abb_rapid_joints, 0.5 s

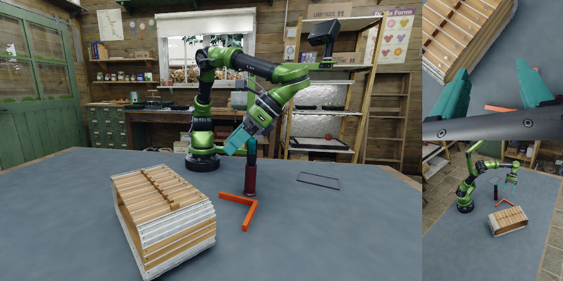R joints -16 34 35 82 -91 130 -84, 370 160 220, 1 -65 -76, -100 -1 -1, 60. Camera 864 198 366, -95 -17 -26, -18 98 0
MoveAbsJ [-16.3,33.6,34.6,81.6,-91.4,130.5,-83.7], vmax, fine, tool0;
g_MoveTo 59.9;

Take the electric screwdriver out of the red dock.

MoveAbsJ [-1.4,17.2,48.2,92.2,-54.8,114.3,-50.0], vmax, fine, tool0;
